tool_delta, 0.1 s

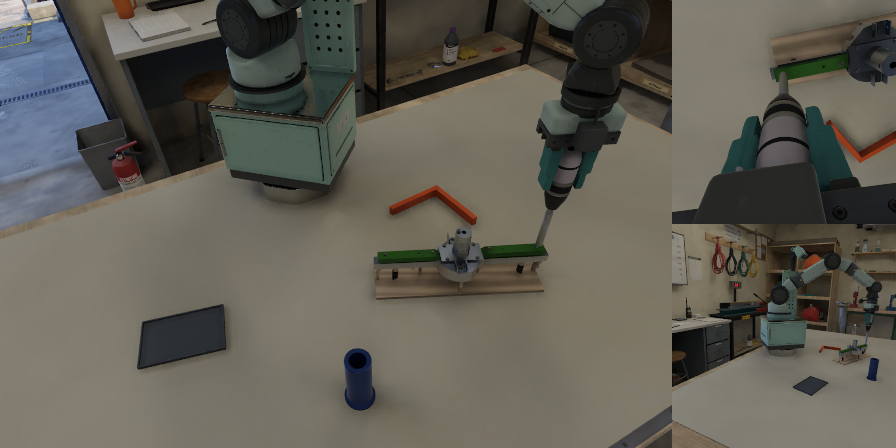R 317 443 555, 0 100 0, -100 0 0, 37. Camera 670, -5 68 73, 100 7 0

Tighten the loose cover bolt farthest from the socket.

R499500499500500500490
